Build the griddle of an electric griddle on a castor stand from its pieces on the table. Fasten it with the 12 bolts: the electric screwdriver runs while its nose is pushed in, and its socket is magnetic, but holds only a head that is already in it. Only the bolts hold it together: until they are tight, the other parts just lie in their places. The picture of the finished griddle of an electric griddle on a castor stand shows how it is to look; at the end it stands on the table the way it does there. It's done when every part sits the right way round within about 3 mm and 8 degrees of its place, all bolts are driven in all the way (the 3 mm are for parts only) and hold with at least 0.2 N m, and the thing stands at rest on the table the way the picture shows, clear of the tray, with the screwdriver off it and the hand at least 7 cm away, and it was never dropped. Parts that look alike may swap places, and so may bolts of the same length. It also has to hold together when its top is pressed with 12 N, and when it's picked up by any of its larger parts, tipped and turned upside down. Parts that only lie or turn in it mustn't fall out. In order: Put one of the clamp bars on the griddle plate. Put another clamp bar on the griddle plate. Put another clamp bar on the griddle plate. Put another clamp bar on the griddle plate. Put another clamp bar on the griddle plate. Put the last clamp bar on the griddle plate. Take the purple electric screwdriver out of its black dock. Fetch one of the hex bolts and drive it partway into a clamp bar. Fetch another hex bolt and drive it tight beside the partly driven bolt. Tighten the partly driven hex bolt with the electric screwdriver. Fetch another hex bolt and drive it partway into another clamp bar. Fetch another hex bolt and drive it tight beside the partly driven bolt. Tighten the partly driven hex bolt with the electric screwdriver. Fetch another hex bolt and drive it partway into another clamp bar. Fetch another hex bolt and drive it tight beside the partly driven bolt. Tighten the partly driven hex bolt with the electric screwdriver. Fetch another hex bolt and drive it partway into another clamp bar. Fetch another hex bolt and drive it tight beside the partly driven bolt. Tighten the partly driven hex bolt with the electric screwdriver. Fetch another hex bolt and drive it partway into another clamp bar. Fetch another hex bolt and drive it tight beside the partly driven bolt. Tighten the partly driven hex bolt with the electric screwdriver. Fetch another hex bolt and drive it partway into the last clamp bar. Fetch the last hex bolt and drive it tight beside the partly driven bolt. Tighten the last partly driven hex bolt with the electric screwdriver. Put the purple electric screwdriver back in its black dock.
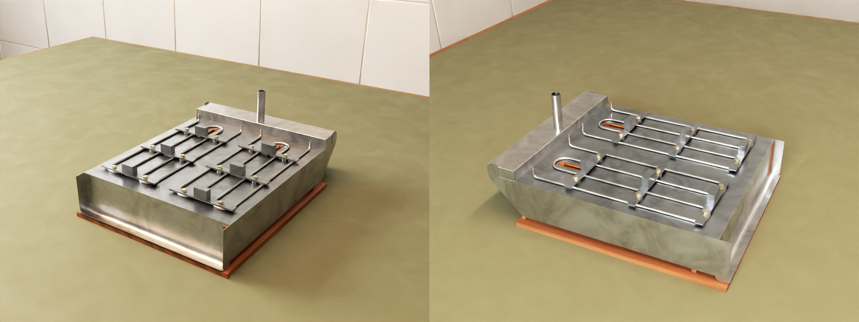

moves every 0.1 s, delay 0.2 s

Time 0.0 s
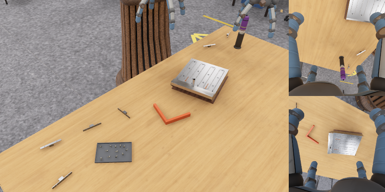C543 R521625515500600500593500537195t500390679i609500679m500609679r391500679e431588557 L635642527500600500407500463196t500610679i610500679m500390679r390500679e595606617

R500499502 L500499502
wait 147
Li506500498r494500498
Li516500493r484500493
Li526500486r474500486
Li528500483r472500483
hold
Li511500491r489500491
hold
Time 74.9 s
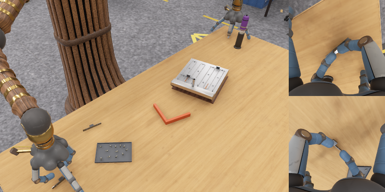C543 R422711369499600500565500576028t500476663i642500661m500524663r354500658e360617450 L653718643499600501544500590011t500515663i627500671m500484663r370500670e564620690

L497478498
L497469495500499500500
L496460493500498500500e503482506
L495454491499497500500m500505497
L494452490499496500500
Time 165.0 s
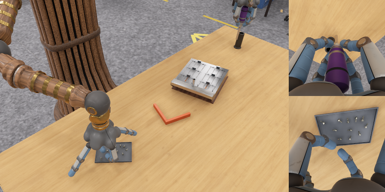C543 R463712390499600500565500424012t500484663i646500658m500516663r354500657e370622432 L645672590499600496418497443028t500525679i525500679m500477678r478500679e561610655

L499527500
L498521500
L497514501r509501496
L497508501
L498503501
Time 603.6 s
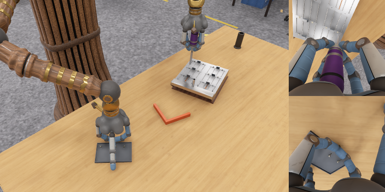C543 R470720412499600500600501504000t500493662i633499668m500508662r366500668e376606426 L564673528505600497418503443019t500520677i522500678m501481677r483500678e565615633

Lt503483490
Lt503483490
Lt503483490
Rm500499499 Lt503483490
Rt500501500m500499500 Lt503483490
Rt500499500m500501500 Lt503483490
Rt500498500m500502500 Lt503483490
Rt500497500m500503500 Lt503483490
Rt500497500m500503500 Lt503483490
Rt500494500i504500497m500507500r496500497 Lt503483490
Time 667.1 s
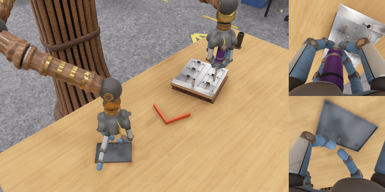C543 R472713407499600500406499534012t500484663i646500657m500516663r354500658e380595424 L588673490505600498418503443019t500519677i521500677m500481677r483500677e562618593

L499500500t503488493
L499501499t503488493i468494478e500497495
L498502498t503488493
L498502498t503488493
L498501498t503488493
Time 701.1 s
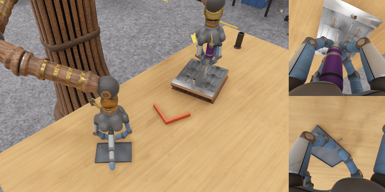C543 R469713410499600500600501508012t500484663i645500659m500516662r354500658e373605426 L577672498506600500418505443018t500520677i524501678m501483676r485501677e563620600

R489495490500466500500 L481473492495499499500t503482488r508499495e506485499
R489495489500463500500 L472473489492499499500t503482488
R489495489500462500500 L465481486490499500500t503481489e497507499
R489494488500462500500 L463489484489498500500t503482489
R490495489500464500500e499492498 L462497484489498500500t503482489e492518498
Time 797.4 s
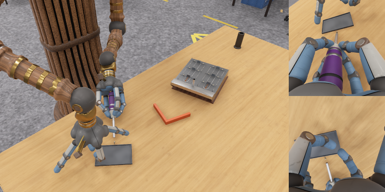C543 R453707388499600500443500582012t500484663i646500658m500516663r354500657e365593423 L466707439513544411413462468018t500519677i523500678m501482677r485500677e460687606

L499500498500502495500t503485491
L500501498t503485491
L500501499t503485491
L500500499t503485491
L500499499t503485491
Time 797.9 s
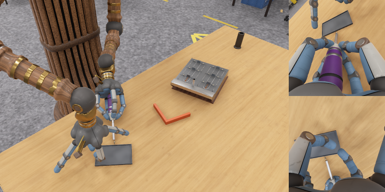C543 R453707388499600500443500582012t500484663i646500658m500516663r354500657e365593423 L466709437514543411407474472018t500519677i523500678m501482677r485500677e456687604

L500498499t503485491
L500498499t503485491
L500498499t503485491
L500498499t503485491
L500498498t503485491
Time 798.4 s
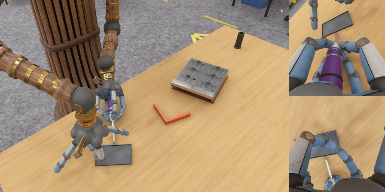C543 R453707388499600500443500582012t500484663i646500658m500516663r354500657e365593423 L466709435514543411408474472018t500519677i523500678m501482677r485500677e452687603

L500499499t503485491
L500499500t503485491
L500499500t503485491
L500498500t503485491
Lt503485491
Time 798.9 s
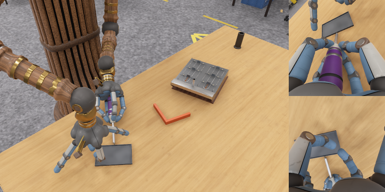C543 R453707388499600500443500582012t500484663i646500658m500516663r354500657e365593423 L466709434515543411408474472018t500519677i523500678m501482677r485500677e450686601

L500499500500500499500t503485491
L500499500501503495500t503485491e500497496
L500498500503505490500t503485491
L500499501501502496500t503486491
L499500501498497507500t503485491
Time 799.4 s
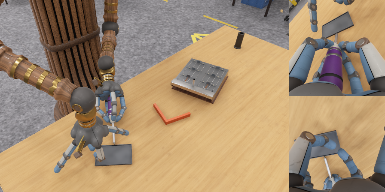C543 R453707388499600500443500582012t500484663i646500658m500516663r354500657e366593423 L466709433515543411406479474018t500519677i523500677m501482676r484500677e449686600

L499500501498494513500t503485491
L498500501498494514500t503486491
L499499501499498505500t503486491
L500499501501503493500t503486491
L500499503502504492500t503485492r510499495
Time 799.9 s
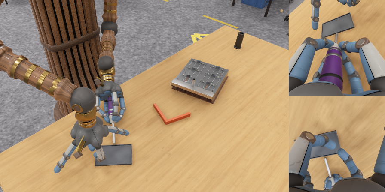C543 R453707388499600500443500582012t500484663i646500658m500516663r354500657e366592423 L466709433515543411411466469018t500519676i523500677m501482676r484500677e448685600

L500498504t503485492
L500496505t503485491
L499494507t503485491
L499493509t503485491
L499494511t503485491
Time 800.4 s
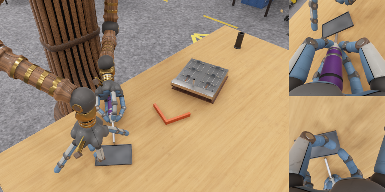C543 R453707388499600500443500582012t500484663i646500658m500516663r354500657e365592423 L466708434515543411408474472018t500519677i523500677m501482676r484500678e449685601

L500495512t503485491
L499495511t503485491
L499496508t503485491
L499497506t503485491
Lt503485491
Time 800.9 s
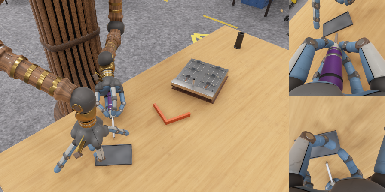C543 R453707388499600500443500582012t500484663i646500658m500516663r354500657e366592423 L466706439515543411408474472018t500519677i523500677m501482676r484500678e458687605

L499499503t503485491
Lt503485491
Lt503485491
Lt503485491
Lt503485491
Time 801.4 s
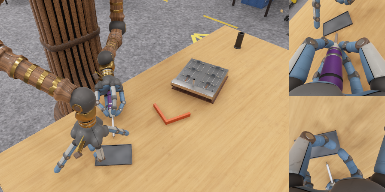C543 R453707388499600500443500582012t500484663i646500658m500516663r354500657e365592423 L465706440515543411408474472018t500519677i523500677m501482676r484500678e460687606

Lt503485491
Lt503485491
Lt503485491
Lt503485491
Lt503485491
Lt503485491
Lt503485491
Lt503485491
Lt503485491
Lt503485491
Lt503485491
Lt503485491
Lt503485491
Lt503485491
Lt503485491
Lt503485491
Lt503485491r510500494
Lt503485491
Lt503485491
Lt503485491
Lt503485491
Lt503485491
Lt503485491
Lt503485491
Lt503485491
Lt503485491
Lt503485491
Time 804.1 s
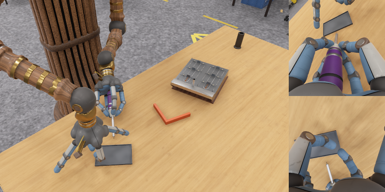C543 R453707388499600500443500582012t500484663i646500658m500516663r354500657e365592423 L465706440515543411408474472018t500519677i523500677m501482676r484500677e460687606

Lt503485491
Lt503485491e492500499
Lt503485491e490500499
Lt503485491e488500499
Lt503485491e487499499
Lt503485491e484499500
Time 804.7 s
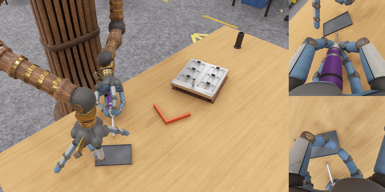C543 R453707388499600500443500582012t500484663i646500658m500516663r354500657e365592423 L465706439514543411407474472018t500519677i523500677m501482676r484500677e459687606

L502498504t503485491e487499500
L506496508502500500500t503485491
L513492512504499501500t503485491r510499495e510501502
L521487517506499501500t503485491e507501501
L526484521509499502500t503485491
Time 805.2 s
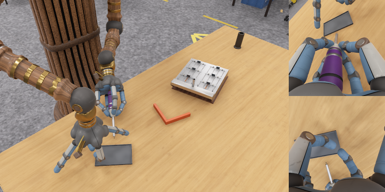C543 R453707388499600500443500582012t500484663i646500658m500516663r354500657e365592423 L466705440515544411408474472018t500519677i523500677m501482676r484500677e457687606

L531480524511499503500t503485491m508524484r510499494
L539477526512498503500t503485491e545498495
L541476527512499503500t503485491e554495493
L539475526512499503500t503485491
L540476526513498503500t503485491
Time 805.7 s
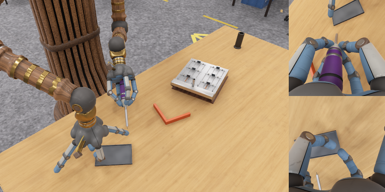C543 R453707388499600500443500582012t500484663i646500658m500516663r354500657e365592423 L482697450515559420409476466018t500519677i523500677m501482676r484500677e465687606

L536477525513499503500t503485491e562486487
L535478524512499502500t503485491
L534480523512498502500t503485491e552482487
L535481523513498503500t503485491
L537481523513498503500t503485491e550478486
